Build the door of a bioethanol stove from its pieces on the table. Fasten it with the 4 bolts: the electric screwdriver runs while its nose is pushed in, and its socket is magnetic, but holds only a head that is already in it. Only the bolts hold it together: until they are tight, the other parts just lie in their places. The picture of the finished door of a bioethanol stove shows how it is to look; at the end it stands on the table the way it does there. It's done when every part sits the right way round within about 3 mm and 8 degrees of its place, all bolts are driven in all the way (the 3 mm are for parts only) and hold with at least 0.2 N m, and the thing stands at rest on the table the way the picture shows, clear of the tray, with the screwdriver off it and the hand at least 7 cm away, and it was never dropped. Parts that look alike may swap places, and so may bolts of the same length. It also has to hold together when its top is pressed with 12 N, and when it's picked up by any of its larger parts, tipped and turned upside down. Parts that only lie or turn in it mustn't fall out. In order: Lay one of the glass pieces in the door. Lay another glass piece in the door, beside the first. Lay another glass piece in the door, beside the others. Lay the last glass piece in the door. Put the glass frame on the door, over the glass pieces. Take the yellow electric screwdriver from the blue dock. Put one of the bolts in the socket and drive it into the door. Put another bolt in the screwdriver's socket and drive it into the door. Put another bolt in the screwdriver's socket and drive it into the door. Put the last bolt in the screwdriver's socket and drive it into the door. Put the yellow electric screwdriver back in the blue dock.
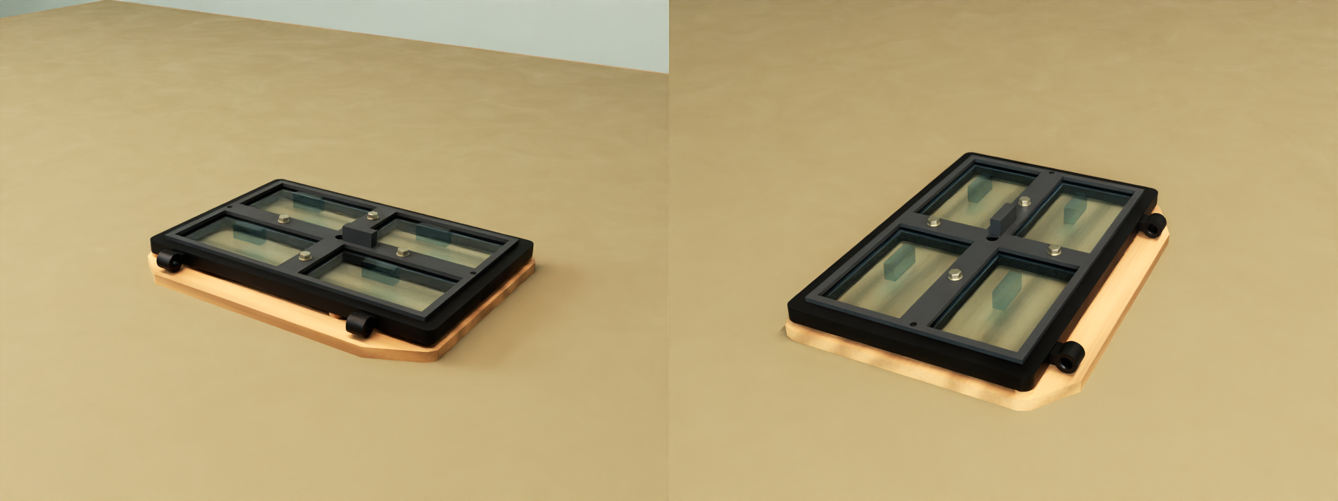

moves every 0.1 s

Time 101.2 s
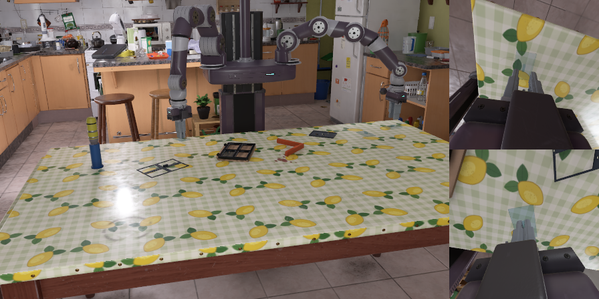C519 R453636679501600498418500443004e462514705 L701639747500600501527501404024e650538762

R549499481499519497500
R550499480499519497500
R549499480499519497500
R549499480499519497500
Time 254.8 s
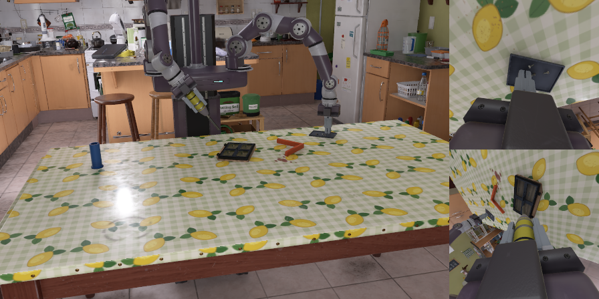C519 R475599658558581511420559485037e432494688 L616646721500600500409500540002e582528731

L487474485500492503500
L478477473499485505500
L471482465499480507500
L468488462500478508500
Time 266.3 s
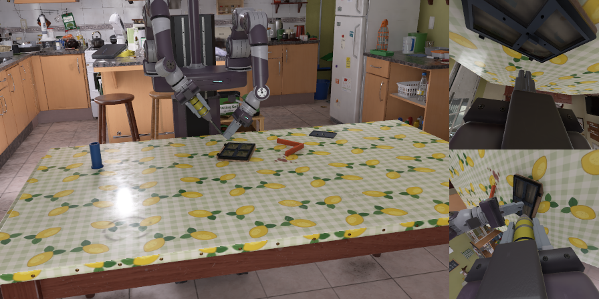C519 R478604659558581511421559485037e435497686 L497631662436576488519500402002e530521689

R500499501494492499500
R501499500491487498500 L499498501
R501499501489485498500
R501499503489485498500
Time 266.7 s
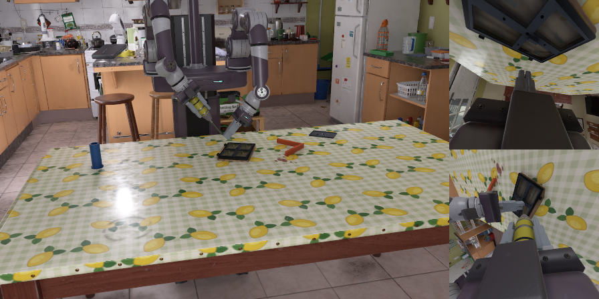C519 R478604658558581511427557462037e435498687 L497631662437576488519500402002e530521689

R500500503489485497500
R500500502489485497500
R499499501489485498500
R500499500489484498500
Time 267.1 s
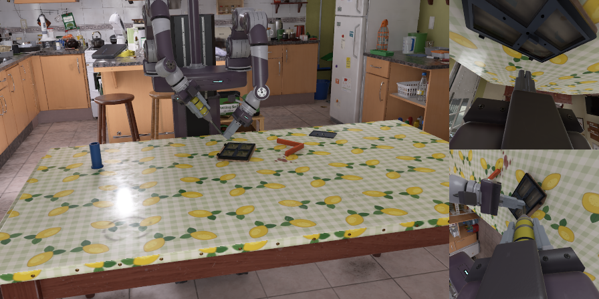C519 R478604659558581510440551438037e435498688 L497631662436576488519500402002e530521689

R501499500489484498500
R501499501489485498500
R501499502489485498500
R501499503489485498500
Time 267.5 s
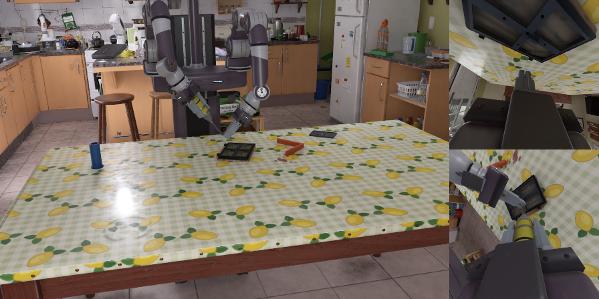C519 R478604659558581511459540418037e435499688 L497631662437576488519500402001e530521689

R500500503489485497500
R499500501489485497500
R499500500490485498500
R501499500492489499500
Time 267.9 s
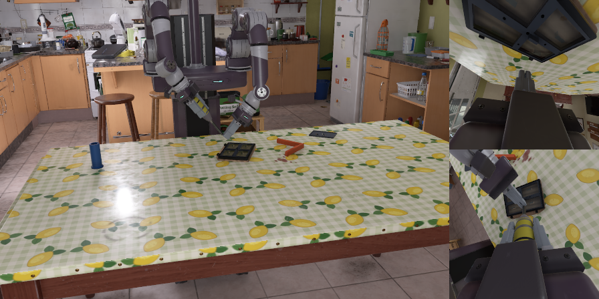C519 R478604658558581511480528406037e434500689 L497631662437576488519500402001e530521689

R502499501500500500500
R502499502507510501500
R501499503510515501500
R499500503511516501500
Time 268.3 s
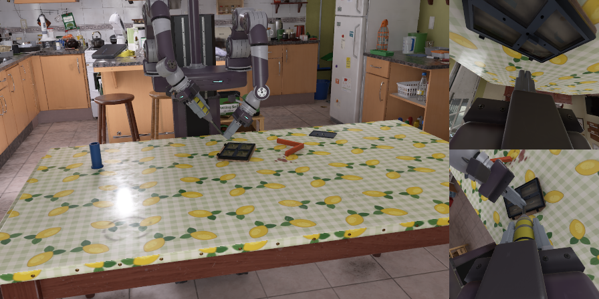C519 R478604659558581510466535413037e435500689 L497631662437576488519500402001e530521689

R499500501512516501500
R500500500513516502500
R501499500512516502500
R502499501511516502500
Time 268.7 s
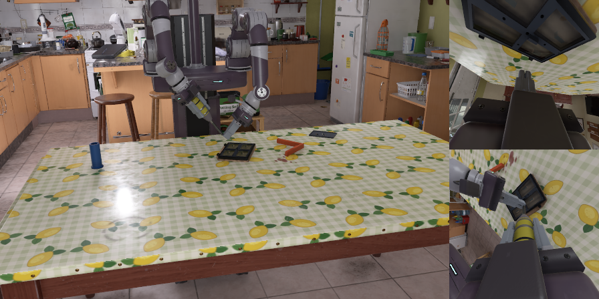C519 R478604658558581511447548430037e435499688 L497631662437576488519500402001e530521689

R502499502511516502500
R501499503511516502500
R499499502511516501500
R499500502512516501500
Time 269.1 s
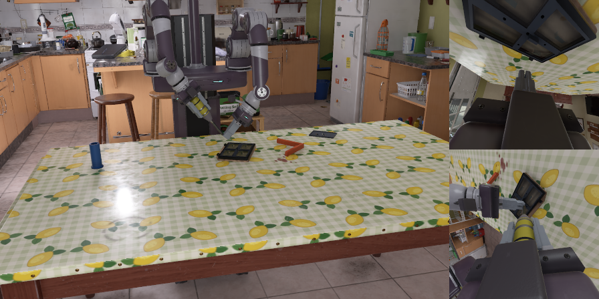C519 R478604659558581510431555453037e435498688 L497631662437576488519500402002e530521689

R500500501512516502500
R501499501512516502500
R501499501511516502500
R500499501510514501500
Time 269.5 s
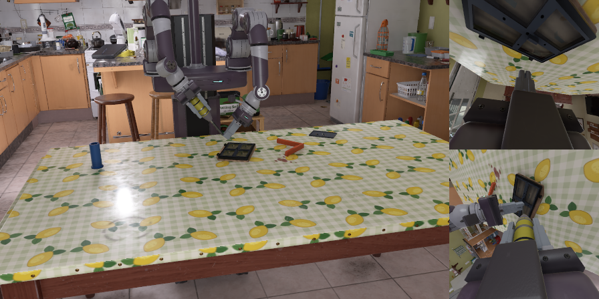C519 R478604659558581511422559480037e435498687 L497631662437576488519500402001e530521689

R500499501506508500500
hold
hold
R501499501500500500500
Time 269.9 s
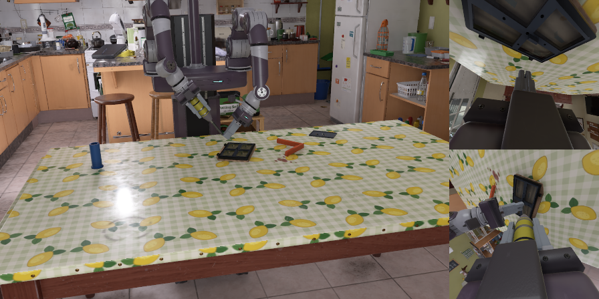C519 R478604659558581511421559485037e435498686 L497631662437576488519500402002e530521689

hold
hold
R500500502
hold
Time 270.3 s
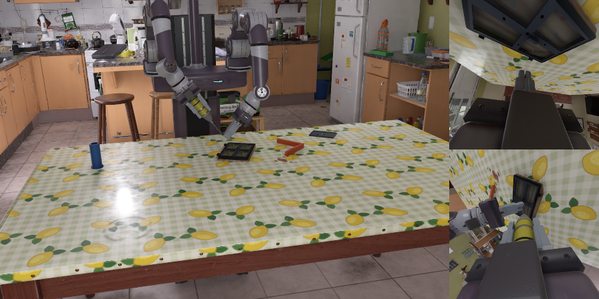C519 R478605659558581511421559485037e435498686 L497631662437576488519500402002e530521689

hold
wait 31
L499499501500500500515
hold
hold
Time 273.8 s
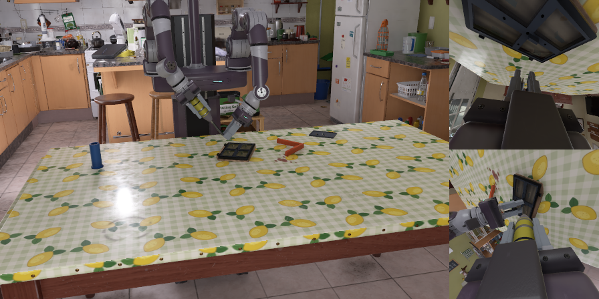C519 R478605659558581511421559485037e435498686 L497631662437577488519500402017e530521689

hold
hold
hold
hold
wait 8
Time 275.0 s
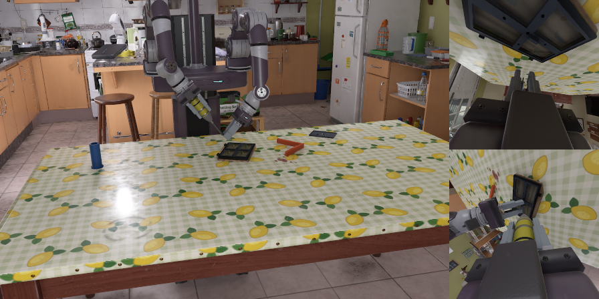C519 R478605659558581511421559485037e435498686 L497631662437576488519500402017e530521689

hold
hold
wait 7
R499498501
R497495500 L502496501
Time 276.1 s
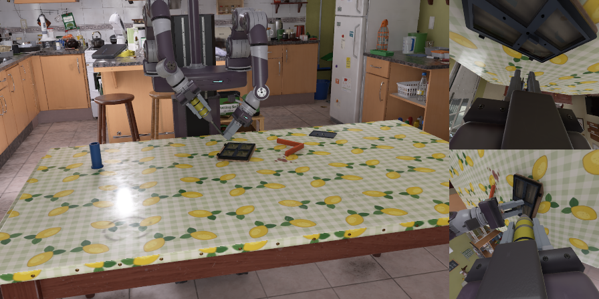C519 R478605659558581511421559485037e435498686 L497631662437576488519500402017e530521689

R495491500 L506492502
R502489501499500504500 L514489502
R513489503498500509500 L522488503501499499500
R528493504497500514500 L535491503502498496500
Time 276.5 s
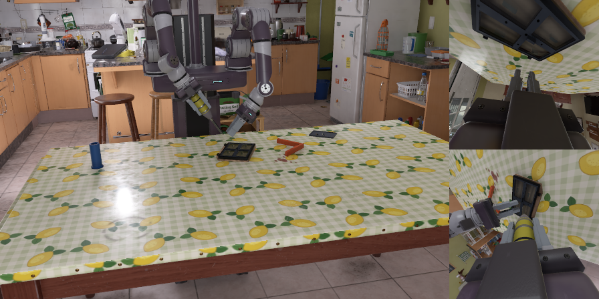C519 R479601659552585510417553485037e437494689 L503627663437577488519501402017e534517691

R539499506497500517500 L545496504503497494500
R546503507497500518500 L550500505504497493500
R547503508496500518500 L552502507505497493493
R547504508496500518500 L552503509504497492500
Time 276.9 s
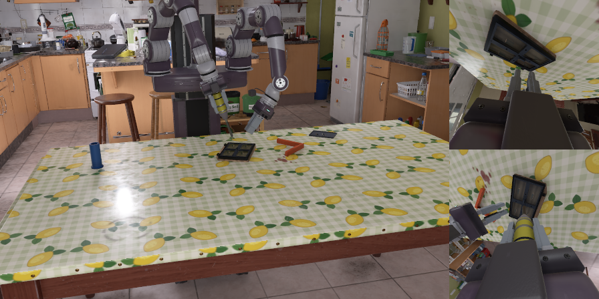C519 R498603662527596506405527482036e455494693 L524626665445583489524504403009e545514694

R546507508496500517500 L551504512504496491500
R541510507496500515500 L551505514504496491500
R533514505497501512500 L550504516504496491500
R520515503498501507500 L548504518504496491500
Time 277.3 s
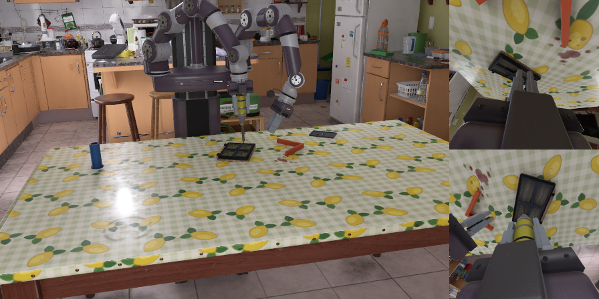C519 R516608664502600501402503481037e473504696 L546628670455589491530506405009e555514699

R507514502499500503500 L547503520504496491500
R500507501 L546503523504496491500
L546504525504496491500
L545505527504497491500
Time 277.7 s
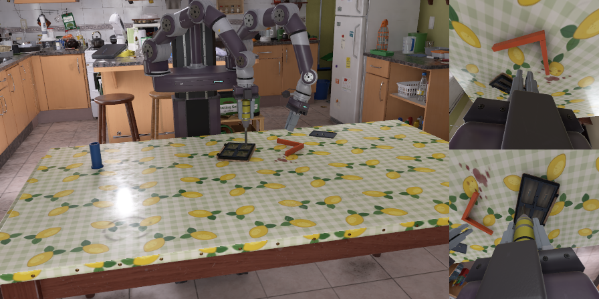C519 R519612665500600500402500481037e477508695 L566630680466594493537507407009e563514706

L545505528503497491500
L544503530503496491500
L542503533503496491500
L539503535503496491500
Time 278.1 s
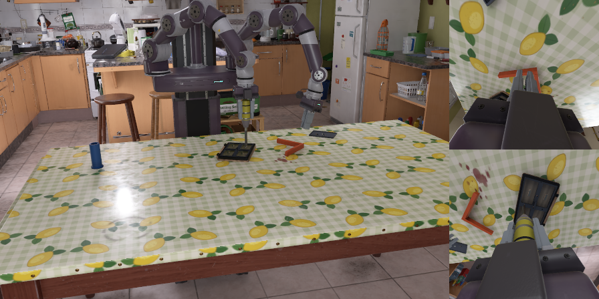C519 R519612665500600500402500481037e477508695 L585632692478597495543505410009e571515714

L539503536503496491500
L537503537503495491500
L536504538503496492500
L534506540503496492500
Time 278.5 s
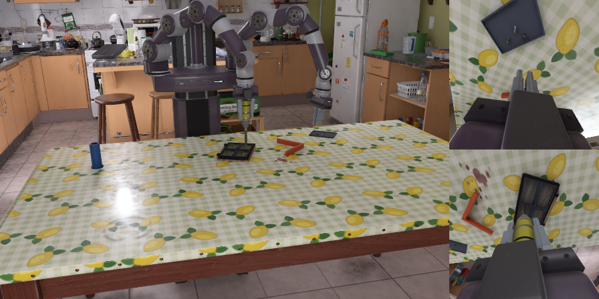C519 R519612665500600500402500481037e477508695 L602634708489599498549503413009e577516724

L531509541502496492500
L525515536502496493500
L518520528502497494500
L509521517
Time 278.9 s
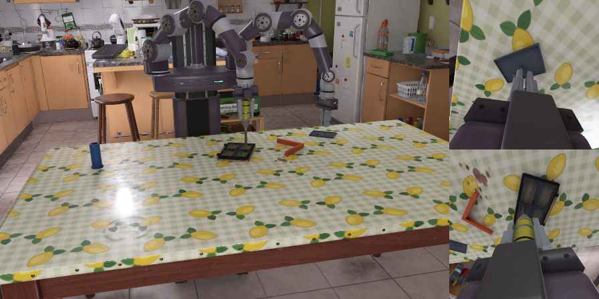C519 R519612665500600500402500481037e477508695 L613640722498600500554501416009e583521732

R499499500 L503518507
L500511502
L499504501500500499500
hold
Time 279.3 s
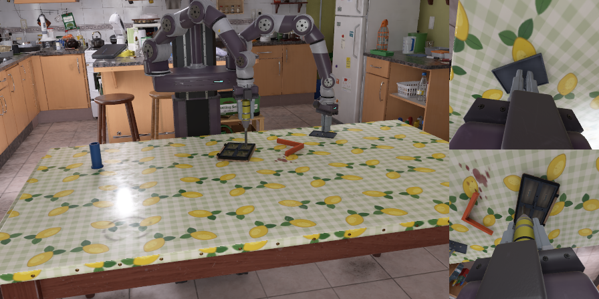C519 R519612664500600500402500481037e477508695 L614646724499600500554500416009e585526733

hold
hold
hold
hold
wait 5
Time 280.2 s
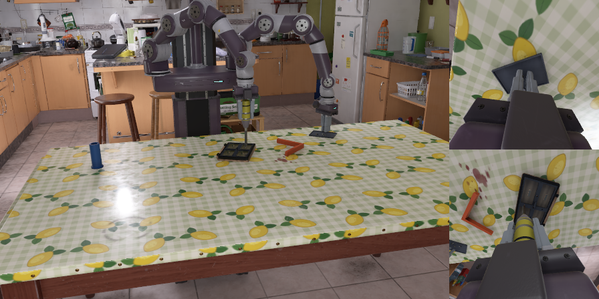C519 R519612665500600500402500481037e477508695 L614646724500600500554500416009e585526733

hold
hold
hold
hold
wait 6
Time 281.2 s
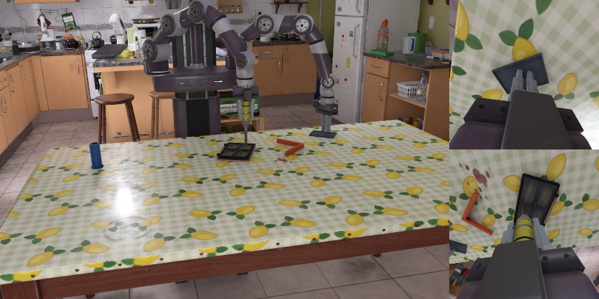C519 R519612665500600500402500481037e477508695 L614646724500600500554500416009e585526733

hold
hold
hold
hold
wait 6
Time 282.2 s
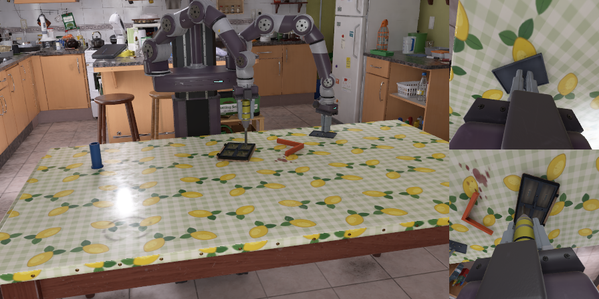C519 R519612665500600500402500481037e477508695 L614646724500600500554500416009e585526733

hold
hold
hold
hold
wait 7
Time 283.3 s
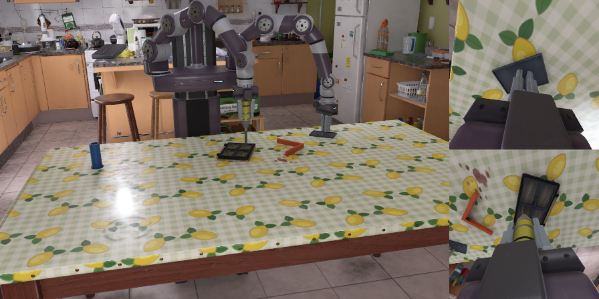C519 R519612665500600500402500481037e477508695 L614646724500600500554500416009e585526733

hold
hold
hold
hold
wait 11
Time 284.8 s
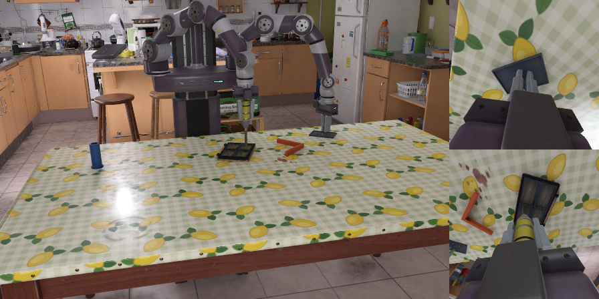C519 R519612665500600500402500481037e477508695 L614646724500600500554500416009e585526733

hold
hold
hold
hold
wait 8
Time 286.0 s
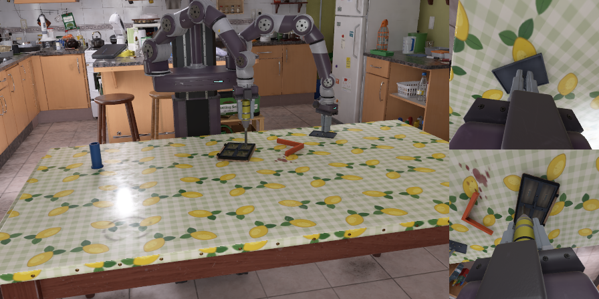C519 R519612665500600500402500481037e477508695 L614646724500600500554500416009e585526733

hold
hold
hold
hold
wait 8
